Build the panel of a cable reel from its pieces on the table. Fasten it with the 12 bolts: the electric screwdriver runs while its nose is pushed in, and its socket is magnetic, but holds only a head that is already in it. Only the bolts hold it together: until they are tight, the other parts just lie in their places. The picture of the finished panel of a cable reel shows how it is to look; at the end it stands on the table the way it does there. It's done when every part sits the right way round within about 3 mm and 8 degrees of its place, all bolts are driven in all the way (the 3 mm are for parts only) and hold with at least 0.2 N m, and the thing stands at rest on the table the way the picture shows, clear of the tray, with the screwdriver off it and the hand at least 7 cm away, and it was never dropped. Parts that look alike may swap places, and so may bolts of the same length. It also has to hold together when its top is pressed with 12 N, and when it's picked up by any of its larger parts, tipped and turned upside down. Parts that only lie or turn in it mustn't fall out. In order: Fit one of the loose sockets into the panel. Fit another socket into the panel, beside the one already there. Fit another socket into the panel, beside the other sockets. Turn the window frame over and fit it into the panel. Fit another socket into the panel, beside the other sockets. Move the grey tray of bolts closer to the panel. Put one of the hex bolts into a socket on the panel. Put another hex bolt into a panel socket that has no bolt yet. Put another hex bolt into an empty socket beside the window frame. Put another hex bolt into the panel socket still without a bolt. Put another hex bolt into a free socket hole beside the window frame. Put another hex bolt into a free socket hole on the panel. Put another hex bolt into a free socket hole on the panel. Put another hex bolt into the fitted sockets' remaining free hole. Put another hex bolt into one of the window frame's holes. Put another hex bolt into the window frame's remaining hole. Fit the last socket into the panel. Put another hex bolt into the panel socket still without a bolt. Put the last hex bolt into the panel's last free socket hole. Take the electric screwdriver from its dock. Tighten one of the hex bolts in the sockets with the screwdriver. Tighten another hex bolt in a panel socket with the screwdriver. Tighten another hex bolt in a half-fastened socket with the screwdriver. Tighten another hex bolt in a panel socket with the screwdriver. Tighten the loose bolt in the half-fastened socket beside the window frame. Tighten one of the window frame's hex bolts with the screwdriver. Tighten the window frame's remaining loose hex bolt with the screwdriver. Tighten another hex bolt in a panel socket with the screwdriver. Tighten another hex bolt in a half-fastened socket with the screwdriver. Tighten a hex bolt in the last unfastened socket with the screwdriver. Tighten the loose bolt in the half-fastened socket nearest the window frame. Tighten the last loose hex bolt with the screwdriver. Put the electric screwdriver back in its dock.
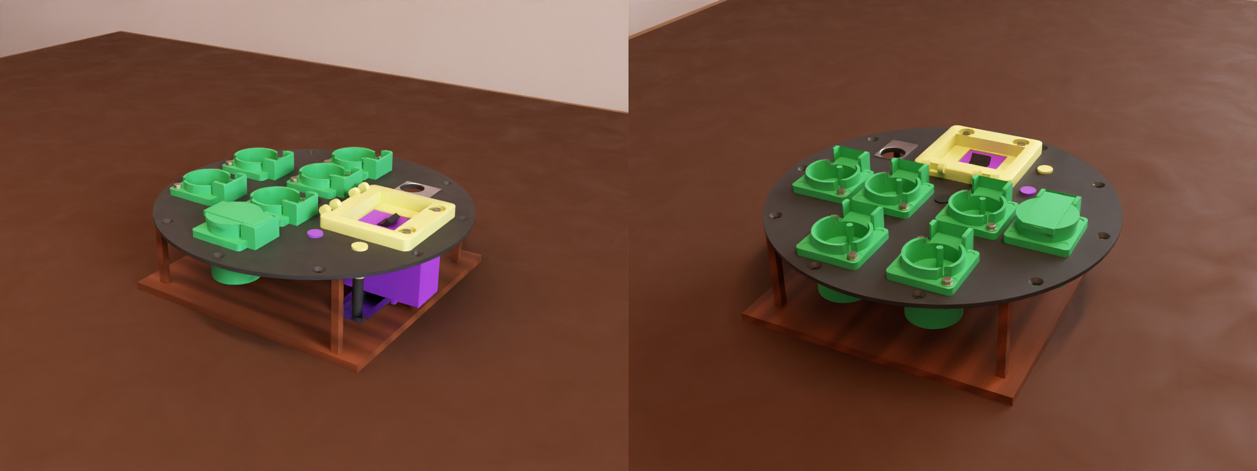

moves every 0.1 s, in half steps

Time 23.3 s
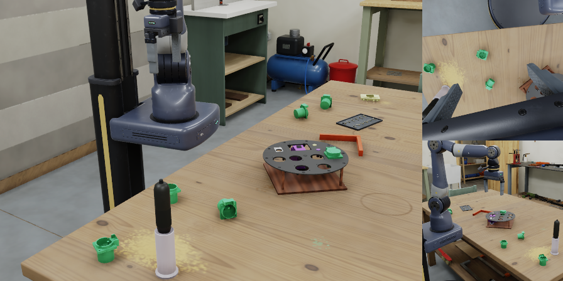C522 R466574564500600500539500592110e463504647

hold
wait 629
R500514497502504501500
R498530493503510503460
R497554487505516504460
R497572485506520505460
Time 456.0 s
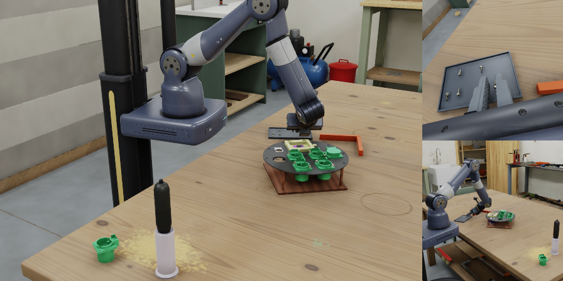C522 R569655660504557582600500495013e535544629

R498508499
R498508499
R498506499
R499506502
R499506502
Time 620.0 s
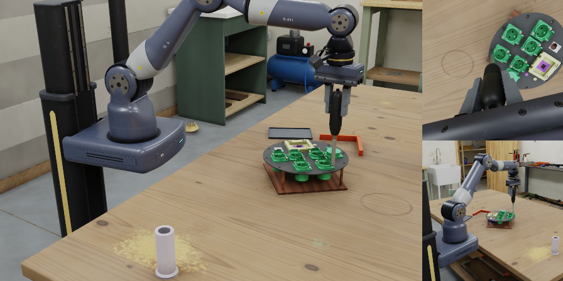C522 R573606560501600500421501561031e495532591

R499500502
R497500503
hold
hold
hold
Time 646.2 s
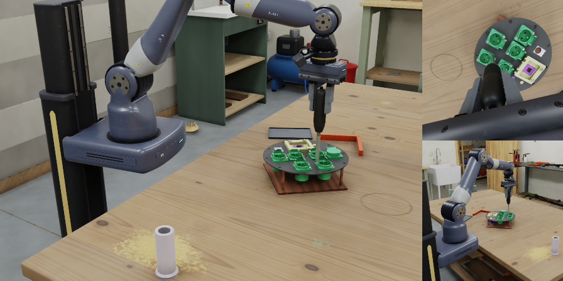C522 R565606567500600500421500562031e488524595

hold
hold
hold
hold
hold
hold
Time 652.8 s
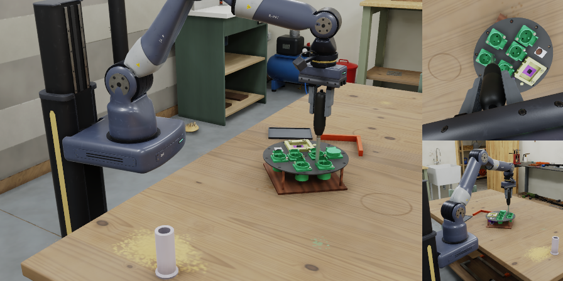C522 R565608567500600500420500559031e489525595

R497492500500492500500
R497488500
R498478499
R499466502
R505470510500502500500
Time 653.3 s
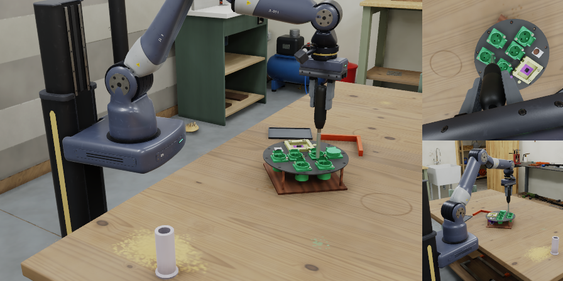C522 R565603567500600500418500558031e488524595

R513480519500504500500
R522488529500504500500
R524494536501506498500
R523502532
R516508524500504500500
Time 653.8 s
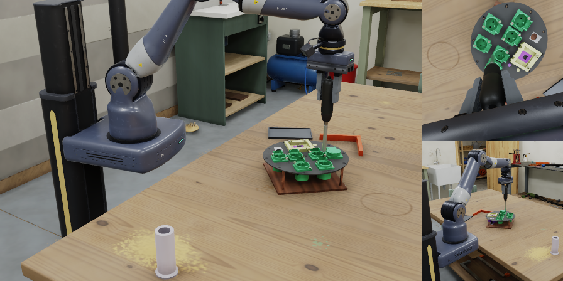C522 R571602575500600501421500561031e491526598

R508512512500502500500
R500512506
R497506500
hold
hold
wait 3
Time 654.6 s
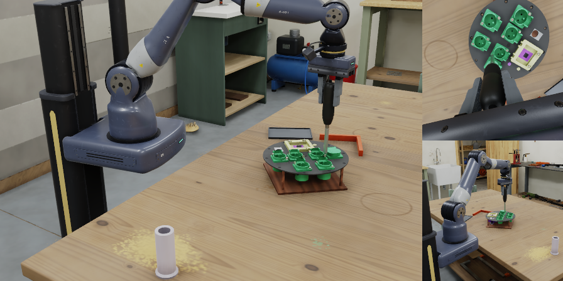C522 R572604576500600501421500561031e492527599

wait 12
R497500500
R497504500
R498504499
hold
R496498499
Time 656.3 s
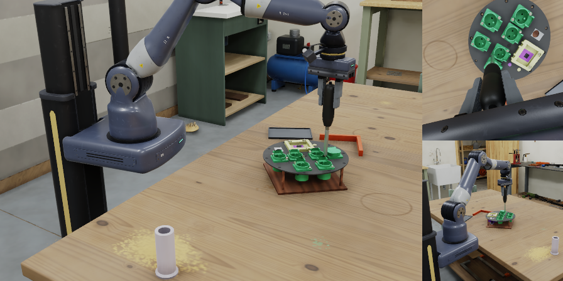C522 R572606576500600501421500561031e493527598

R496498499
hold
R497498500
R496502499
R496506499
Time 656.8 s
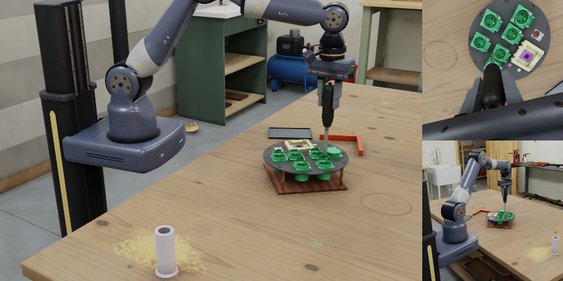C522 R572606576500600501421500561031e492527598

R497512500
R497518500
hold
hold
hold
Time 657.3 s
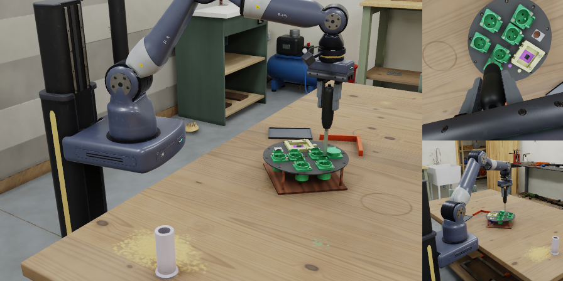C522 R572607576501600501421500561031e493527598

hold
hold
R498512499
hold
R500512500
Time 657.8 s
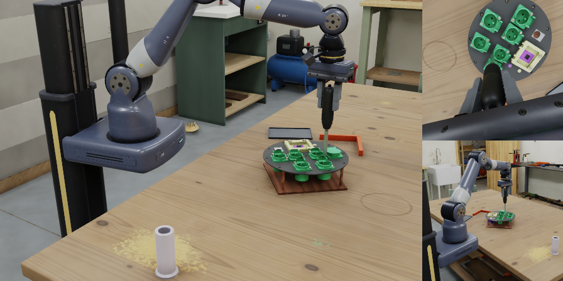C522 R572607576500600501421500561031e493527598

hold
R498512499
R498512499
hold
hold
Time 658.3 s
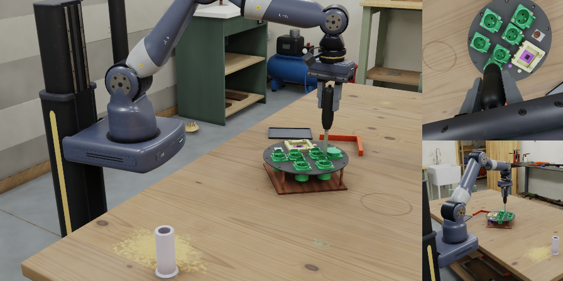C522 R572608576500600501421500561031e493527598

R498512499
hold
hold
R498512499
hold
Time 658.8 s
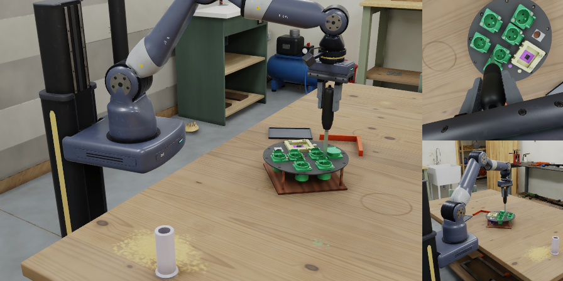C522 R572608576500600501421500561031e493528598

hold
R497512500
hold
R498512499
hold
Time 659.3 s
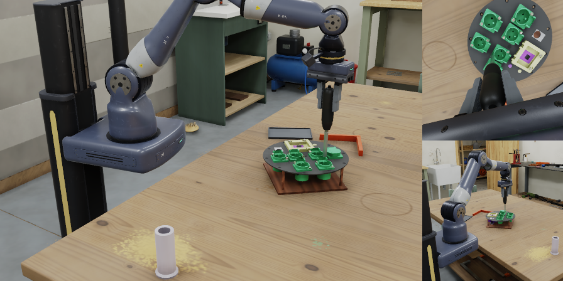C522 R572608576500600501421500561031e493527598

R498512499
hold
hold
R500512500
hold
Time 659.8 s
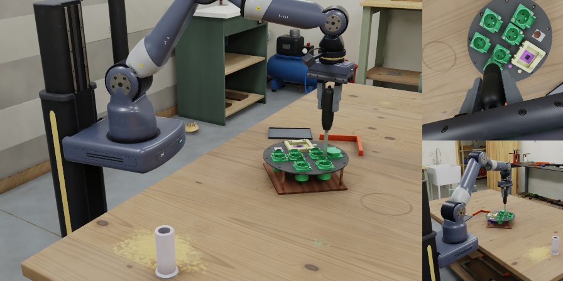C522 R572608576500600501421500561031e493528598

R498512499
hold
R498512499
hold
hold
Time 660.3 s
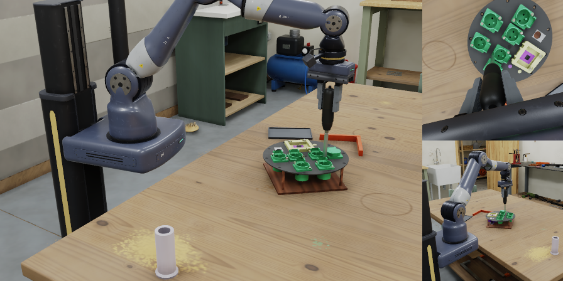C522 R572608576500600501421500561031e493528598

hold
hold
hold
hold
hold
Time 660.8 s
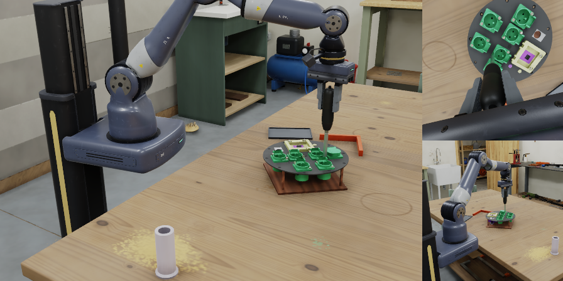C522 R572608576500600501421500561031e493528598

hold
hold
hold
hold
hold
hold
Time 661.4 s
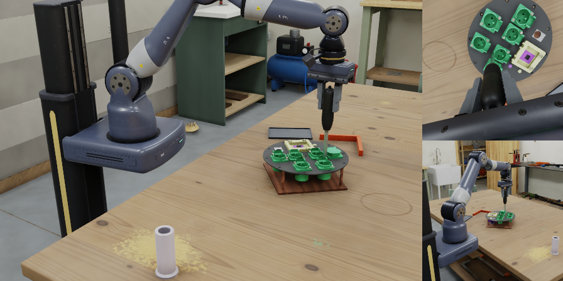C522 R572608576500600501421500561031e493528598

hold
hold
hold
hold
hold
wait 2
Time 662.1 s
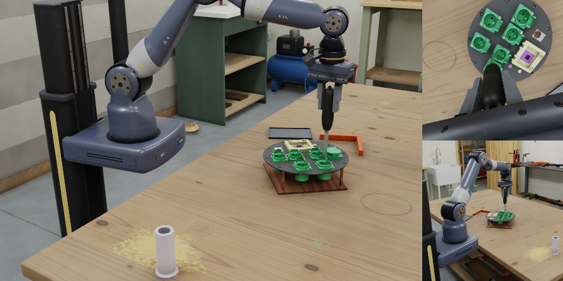C522 R572608576500600501421500561031e493528598

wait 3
R497508500500498500500
R497502500500492500500
R497496500500490500500
R498490499
R498484499
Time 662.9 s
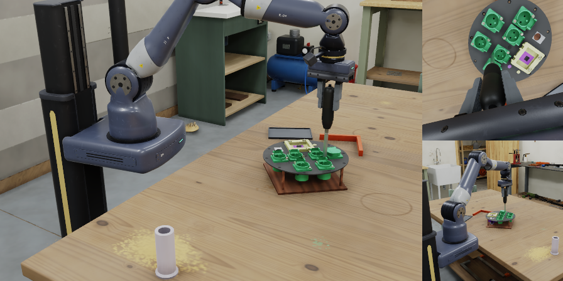C522 R572607576500600501418499557031e493527598

R497470500
R490466505
R483474511498502499500
R472484518500504500500
R462490526500506500500
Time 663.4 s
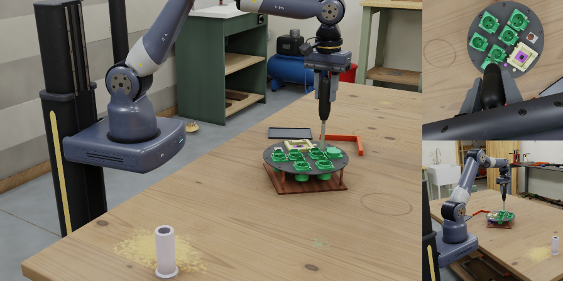C522 R569601578500600500419500559031e489524600

R462500526500506500500
R469508521500506500500
R481512513
R490508505
R497504500
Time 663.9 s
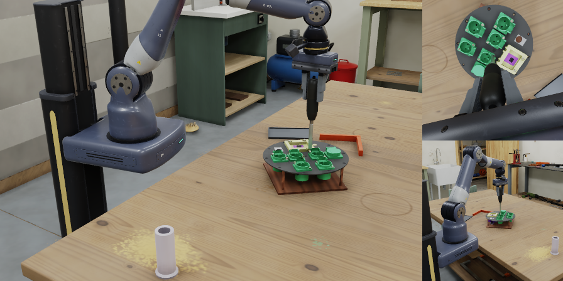C522 R563604583500600500421500562031e484519602

hold
hold
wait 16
R497500500
R497504500
R497506500
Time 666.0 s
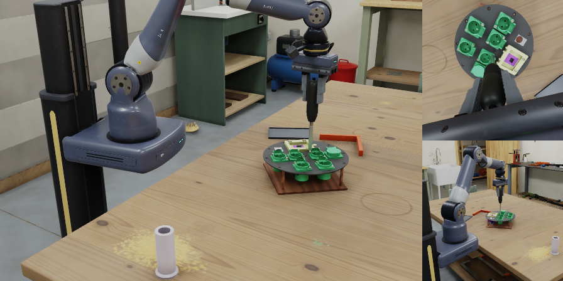C522 R563605583500600500421500562031e484520602

R498504499
hold
R498500499
hold
R499500502
R499504502
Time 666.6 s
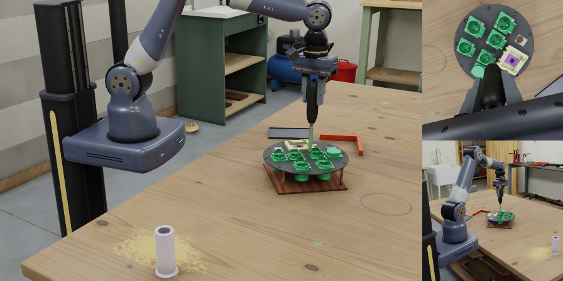C522 R563606583500600500421500562031e485520602

R499508502
R499514502
R499518502
R498518499
hold
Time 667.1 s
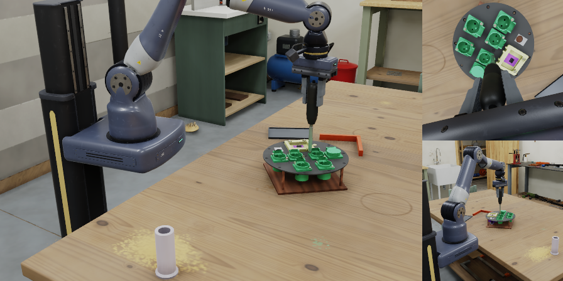C522 R563607583501600501421500562031e485520602

hold
R497512500
hold
hold
R498512499
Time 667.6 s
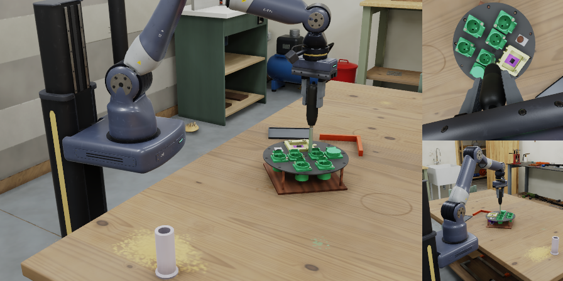C522 R563608583501600500421500562031e485520602

R498514499
hold
hold
R498514499
hold
